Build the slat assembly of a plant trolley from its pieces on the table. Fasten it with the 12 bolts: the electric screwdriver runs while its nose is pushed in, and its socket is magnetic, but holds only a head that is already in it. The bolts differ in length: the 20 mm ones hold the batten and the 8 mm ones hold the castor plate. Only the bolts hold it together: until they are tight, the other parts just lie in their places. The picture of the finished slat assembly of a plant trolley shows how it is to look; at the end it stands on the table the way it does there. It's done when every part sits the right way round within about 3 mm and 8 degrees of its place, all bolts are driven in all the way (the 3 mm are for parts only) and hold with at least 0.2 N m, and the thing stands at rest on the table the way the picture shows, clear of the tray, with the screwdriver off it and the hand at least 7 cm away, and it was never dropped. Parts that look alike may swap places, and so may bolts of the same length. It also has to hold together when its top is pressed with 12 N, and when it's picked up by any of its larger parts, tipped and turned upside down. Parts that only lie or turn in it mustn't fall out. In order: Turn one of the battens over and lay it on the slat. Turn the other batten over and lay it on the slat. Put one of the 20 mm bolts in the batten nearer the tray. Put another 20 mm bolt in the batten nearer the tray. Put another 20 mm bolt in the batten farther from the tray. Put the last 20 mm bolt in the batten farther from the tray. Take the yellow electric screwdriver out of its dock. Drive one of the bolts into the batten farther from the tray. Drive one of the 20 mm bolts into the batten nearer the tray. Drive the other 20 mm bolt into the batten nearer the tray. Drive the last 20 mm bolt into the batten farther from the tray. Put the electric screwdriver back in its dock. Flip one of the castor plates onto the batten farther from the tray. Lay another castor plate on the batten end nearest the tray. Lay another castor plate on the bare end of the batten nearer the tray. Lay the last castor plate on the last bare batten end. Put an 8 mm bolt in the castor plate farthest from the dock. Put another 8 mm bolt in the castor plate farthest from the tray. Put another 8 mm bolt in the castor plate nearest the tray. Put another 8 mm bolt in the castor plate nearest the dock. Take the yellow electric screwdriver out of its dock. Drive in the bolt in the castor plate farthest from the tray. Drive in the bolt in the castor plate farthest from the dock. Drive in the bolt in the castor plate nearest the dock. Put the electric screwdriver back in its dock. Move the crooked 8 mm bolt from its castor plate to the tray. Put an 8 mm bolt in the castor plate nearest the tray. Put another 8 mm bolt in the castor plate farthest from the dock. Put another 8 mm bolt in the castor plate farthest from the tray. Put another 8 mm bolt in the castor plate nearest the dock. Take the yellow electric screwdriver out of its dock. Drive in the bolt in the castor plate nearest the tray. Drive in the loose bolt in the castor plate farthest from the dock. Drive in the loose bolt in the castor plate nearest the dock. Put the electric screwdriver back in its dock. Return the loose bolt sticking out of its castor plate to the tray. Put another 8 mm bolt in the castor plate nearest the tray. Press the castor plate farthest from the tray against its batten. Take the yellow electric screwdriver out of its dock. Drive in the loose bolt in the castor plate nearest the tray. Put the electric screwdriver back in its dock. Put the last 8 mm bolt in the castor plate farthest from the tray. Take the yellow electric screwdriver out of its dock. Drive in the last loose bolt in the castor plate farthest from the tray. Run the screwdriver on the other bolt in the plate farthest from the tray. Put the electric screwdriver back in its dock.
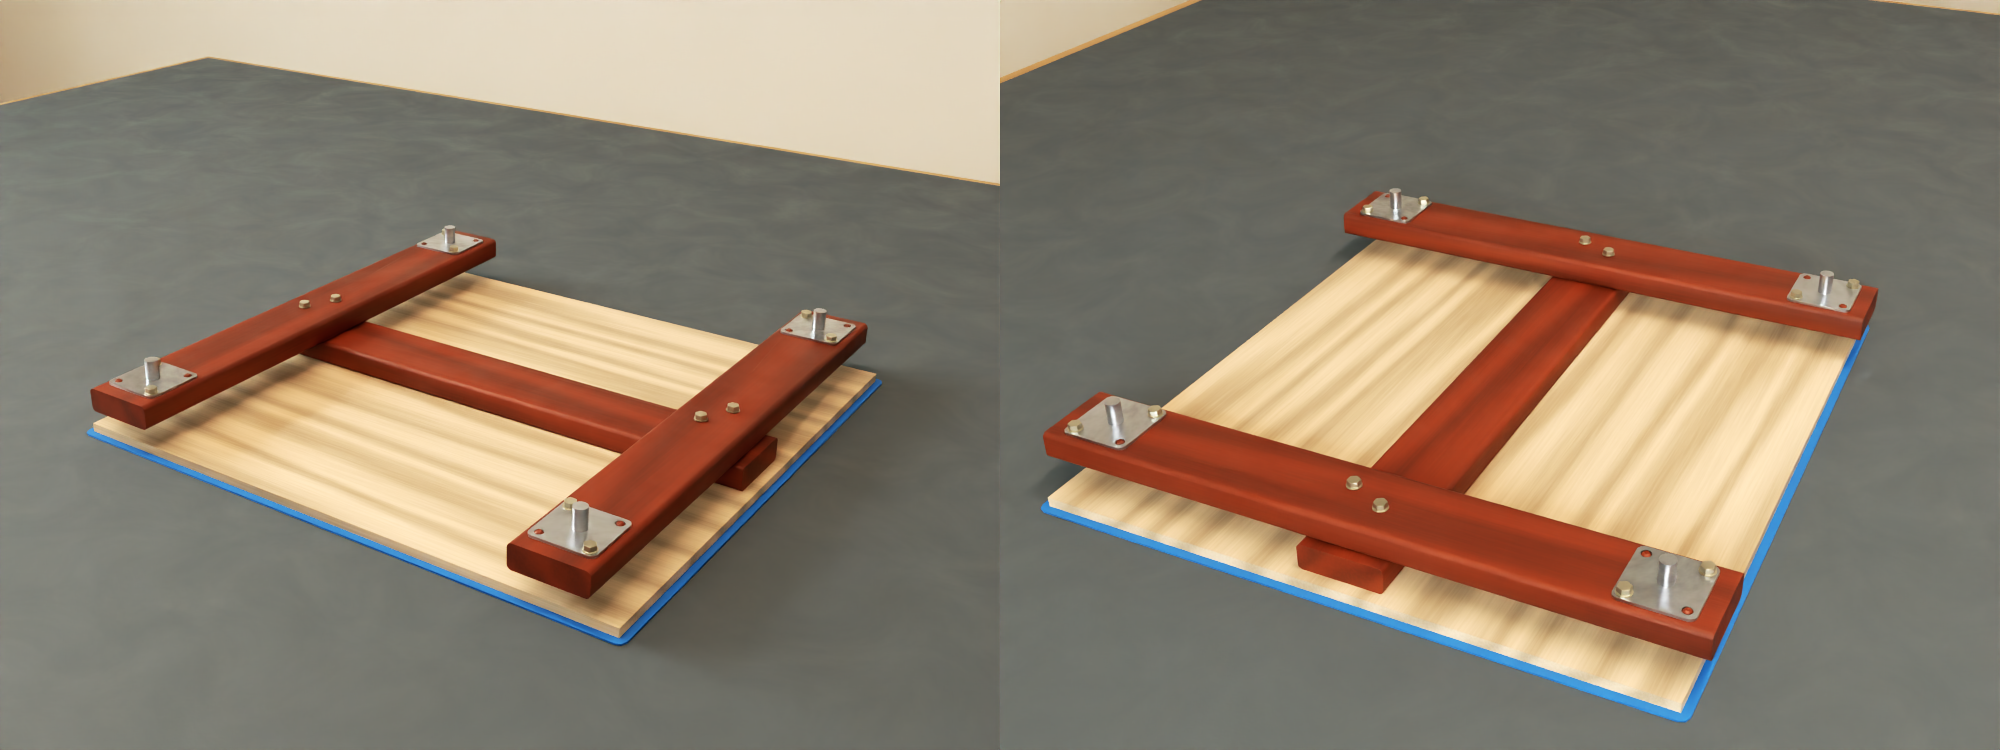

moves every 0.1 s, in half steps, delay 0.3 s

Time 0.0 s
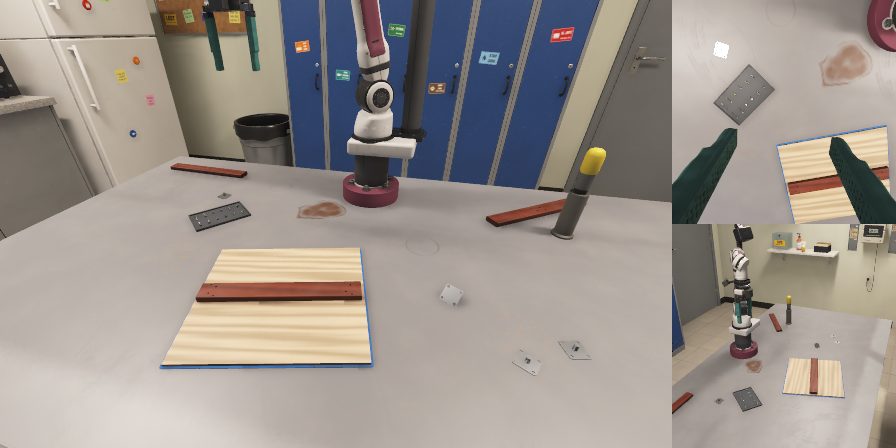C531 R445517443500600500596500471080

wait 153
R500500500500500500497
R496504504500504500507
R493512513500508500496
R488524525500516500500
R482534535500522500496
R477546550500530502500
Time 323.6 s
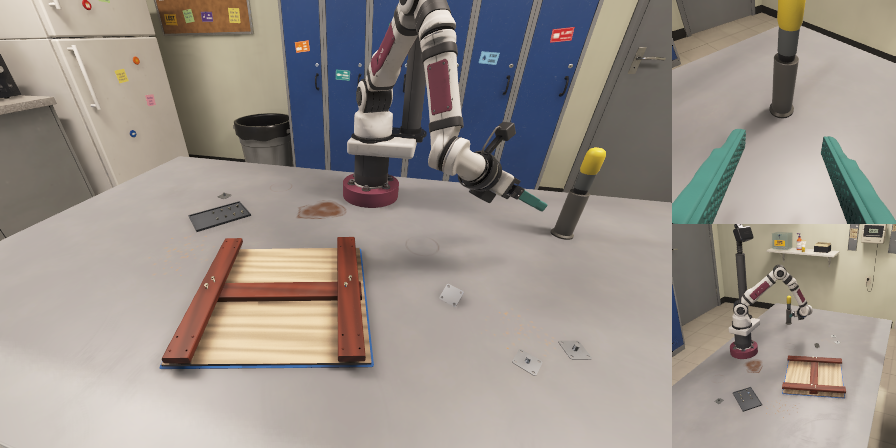C531 R600576397580550533537501407066

R560496520500488498500
R541498511500492498500
R522500506500496498500
R512500503500498498500
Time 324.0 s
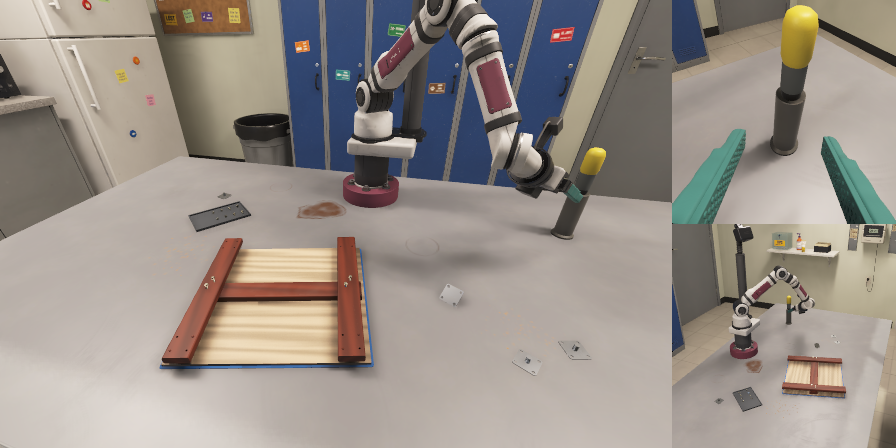C531 R620574402573551546553501415066

hold
R502498500500500500500
hold
hold
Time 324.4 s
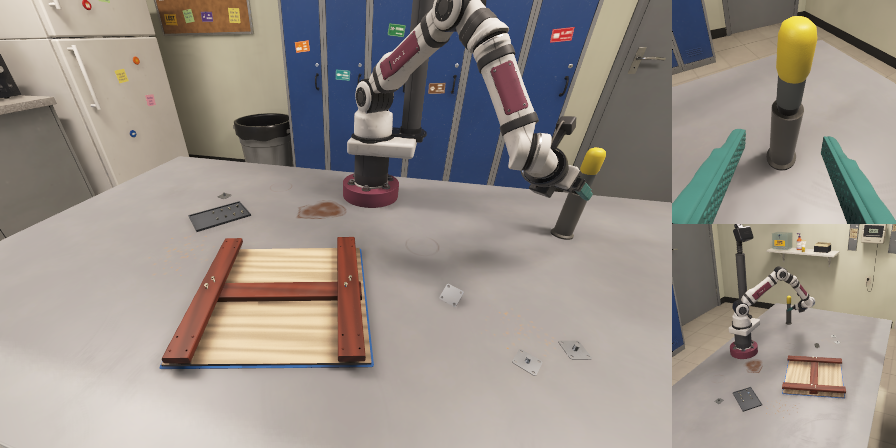C531 R623574403572551548555501416066

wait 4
R500500500500500500495
R504502502
R510504503500500500490
R521506509
R531506516
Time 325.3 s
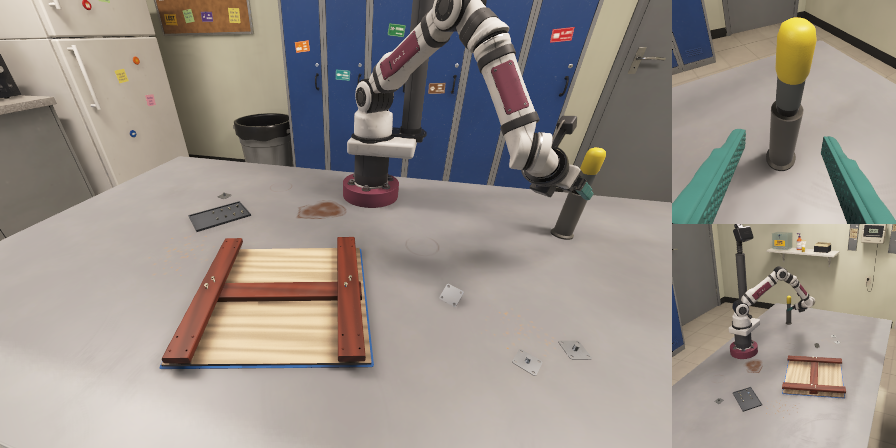C531 R623574403572551547555501416061

R538508523
R538508525
R536506526
R534502524
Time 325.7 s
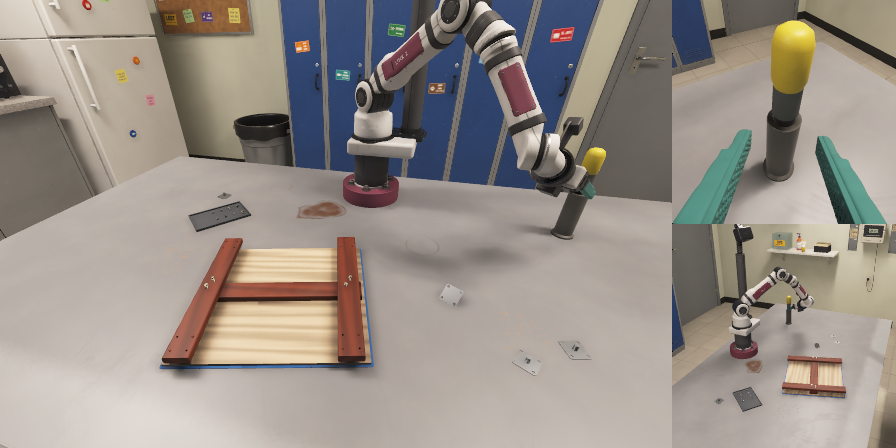C531 R628575406572551548555501416056

R529502520
R525500516
R517500511
R511500507
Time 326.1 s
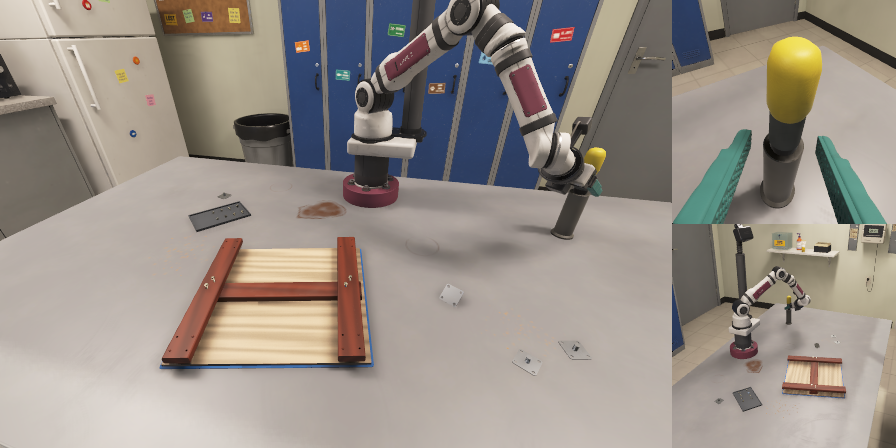C531 R637577411572551548555501416056

R506500504
R502500502
hold
R500500500500500500460
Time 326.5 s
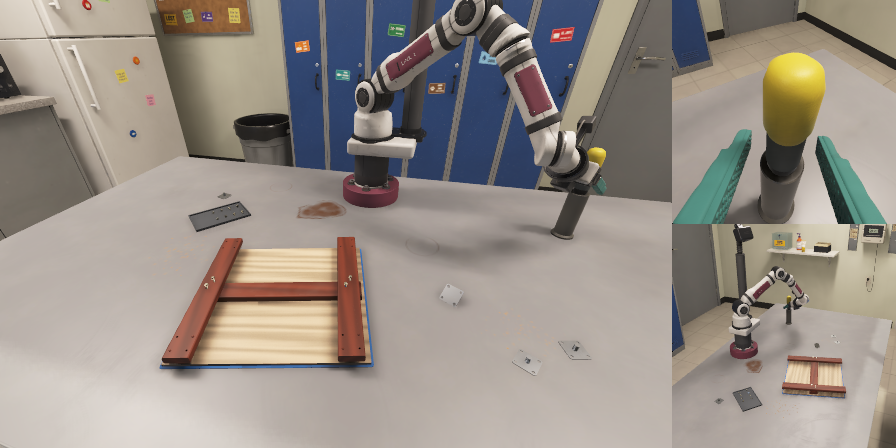C531 R640577413572551547555501416056

R500500500500500500460
R500500500500500500460
R500500500500500500461
hold
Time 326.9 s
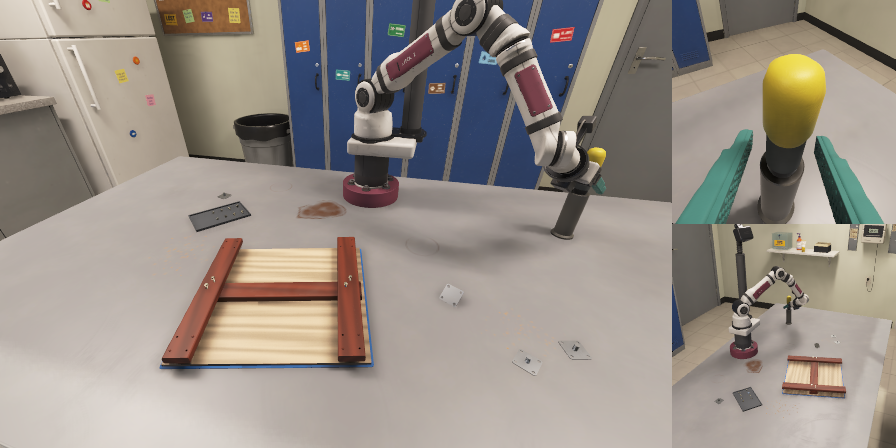C531 R640577413572551547555501416039

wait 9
R500496500
R498488500
R500476500
R500462500
R502448500
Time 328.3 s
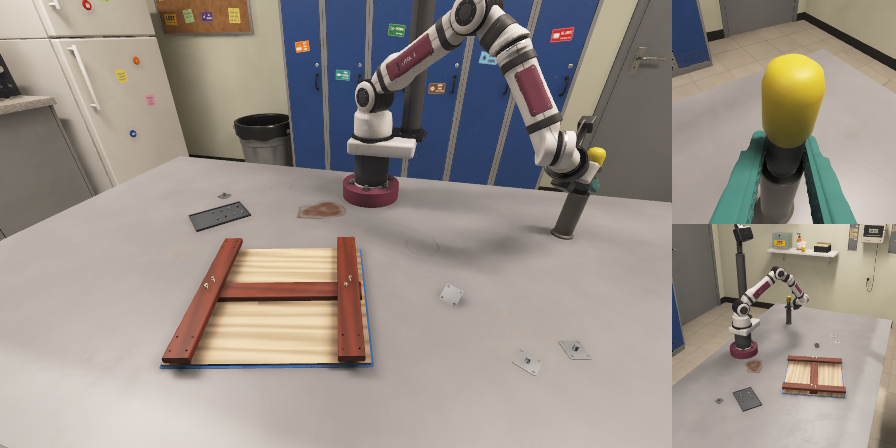C531 R640577413572551547555501416030

R504434500500500498500
R502424500
R498418502
R496420500
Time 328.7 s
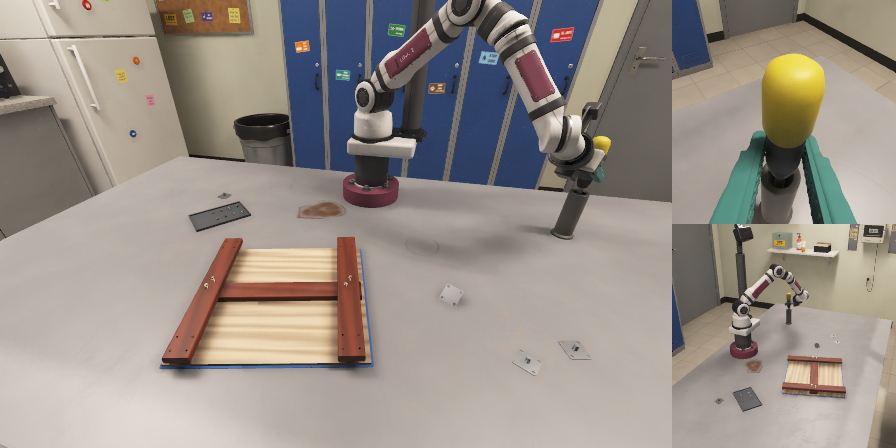C531 R640567413572551547555501416030

R494428494
R481438489502504500500
R463450483502508500500
R442466474500510500500
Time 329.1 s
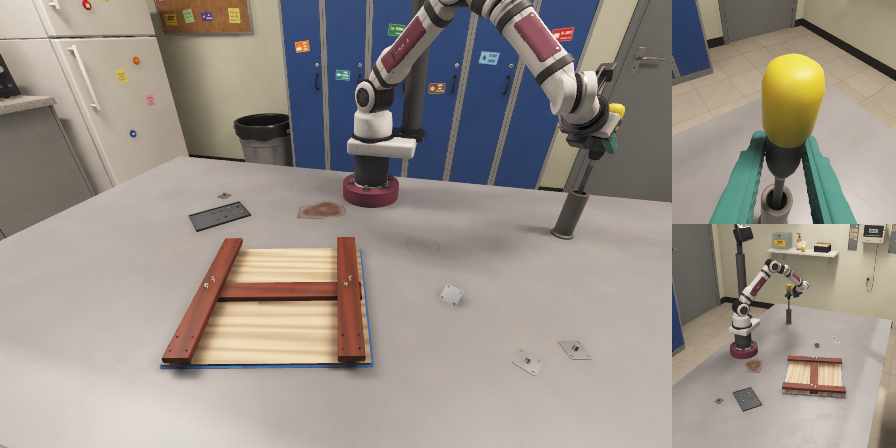C531 R639551413572551547554500416030

R424482467500514500500
R409496464500516500500
R399506461500518500500
R395512459500518502500
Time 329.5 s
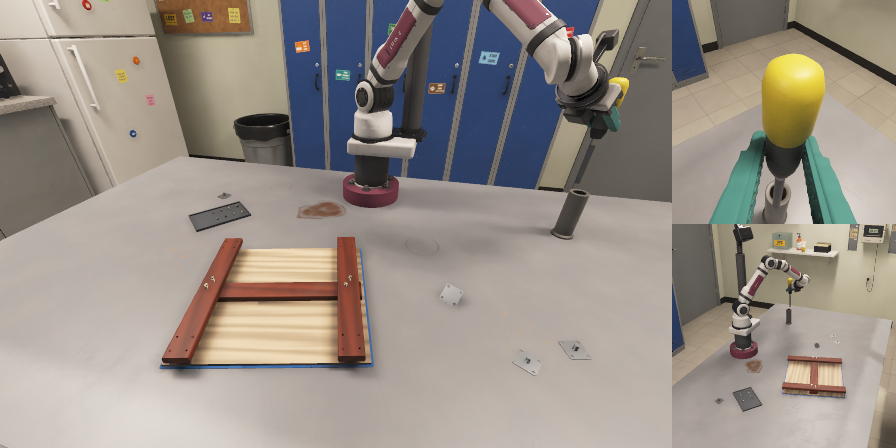C531 R632542410575551543550500413030

R397514457500518502500
R397516457500520502500
R399516457500520502500
R399516457500520502500
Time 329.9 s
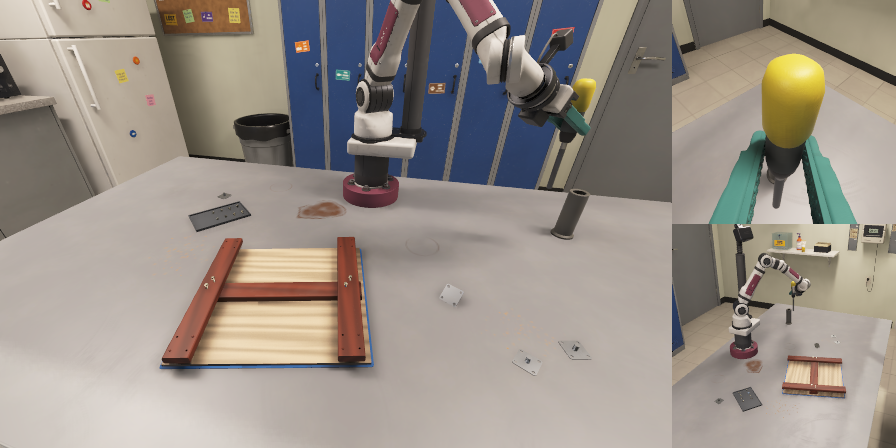C531 R611542402580550532538500407030

R397516455500520502500
R395516455502520502500
R393518455502520502500
R395518455500520502500
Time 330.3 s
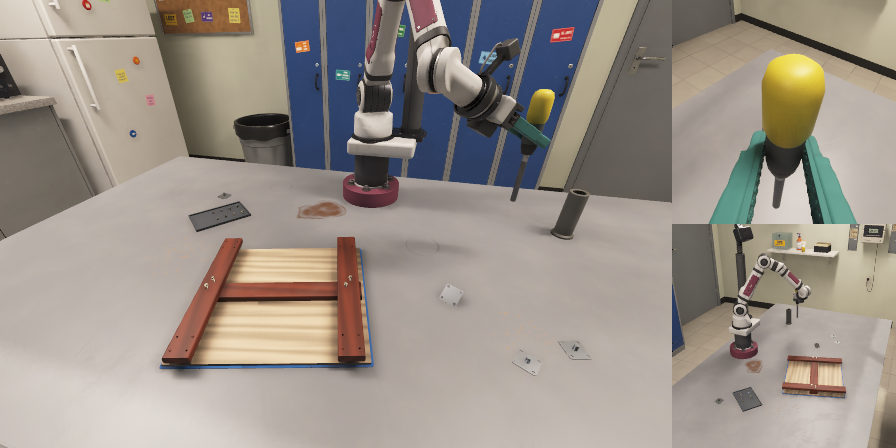C531 R586545391585550519521500402030

R397520457500520500500
R395524457500520500500
R391524459500520502500
R391522459498522502500
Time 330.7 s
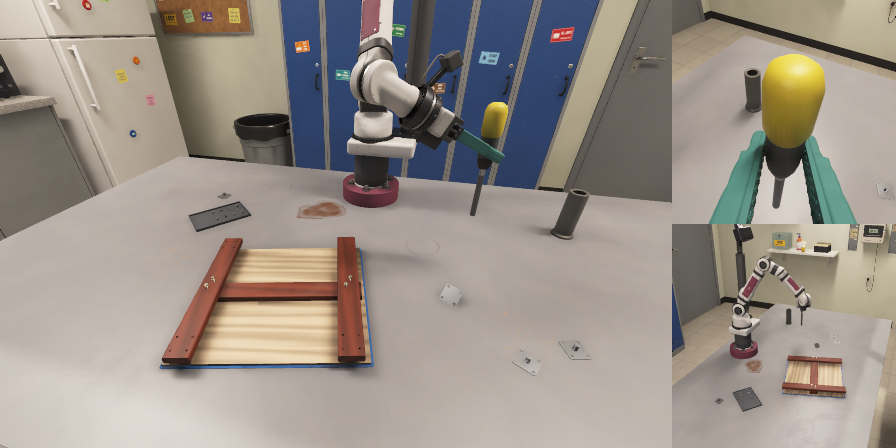C531 R566548383586550508509501400030

R395522461498522502500
R397524461500520502500
R399522459500520502500
R405524462500520502500
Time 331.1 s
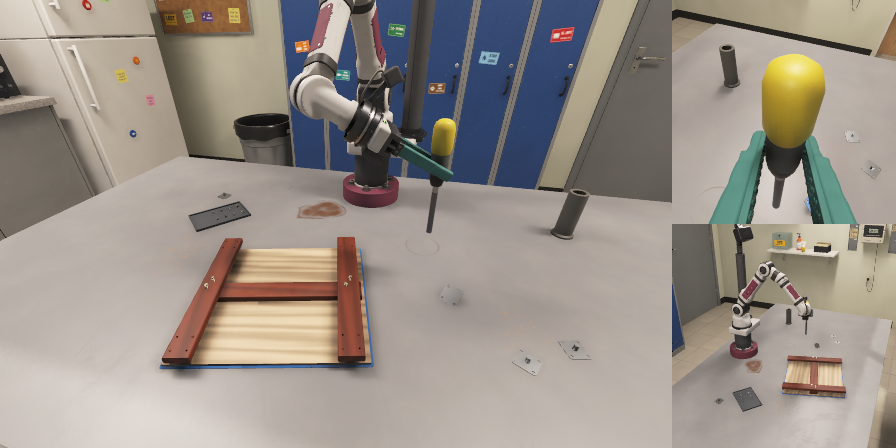C531 R541553374586550493492501400030

R416526468500518500500
R432526475498514500500
R449526481498512502500
R467522488
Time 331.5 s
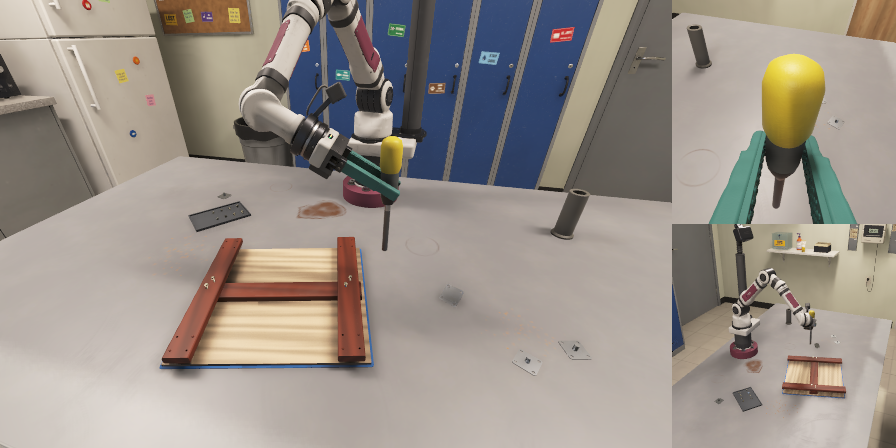C531 R520558366584550482478501402030

R483514493500504500500
R494508496
R498504498
R500502498
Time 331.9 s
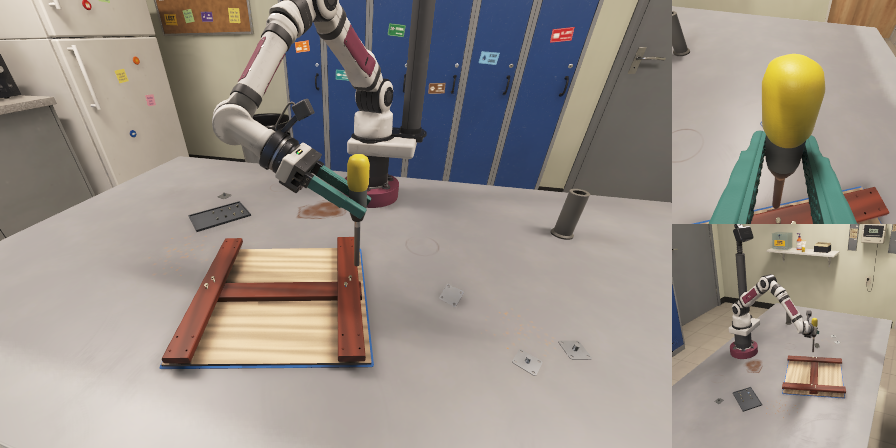C531 R510562363583551476472501404030

hold
hold
hold
hold
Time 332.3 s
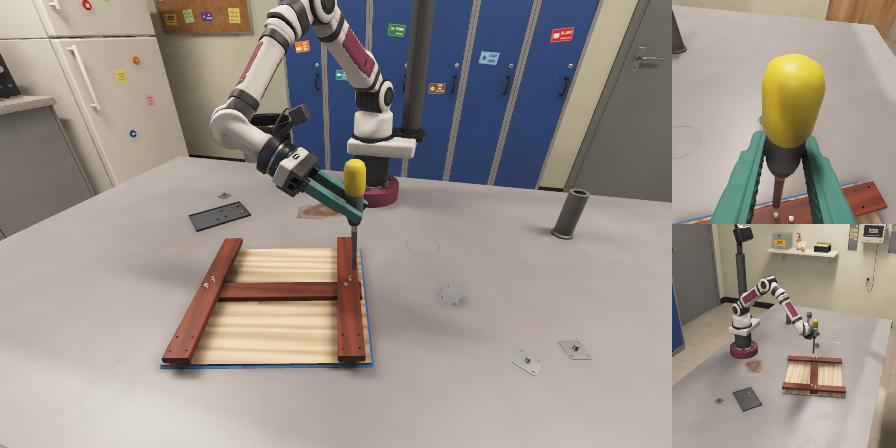C531 R510563362583550476471501404030

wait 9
R498502500
R494506500
R494510502
R494512502
R496510502
R496510500
